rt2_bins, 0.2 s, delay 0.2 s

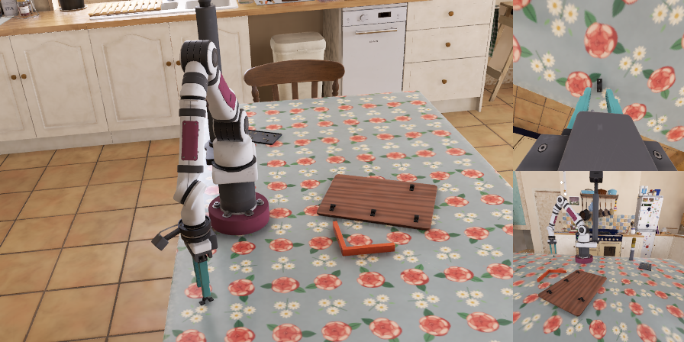R -84 -341 43, 0 0 -100, 37 -93 0, 28. Camera 45 -1306 819, 1 89 -46, 100 -4 -7

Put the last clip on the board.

0 128 128 124 129 128 131 166
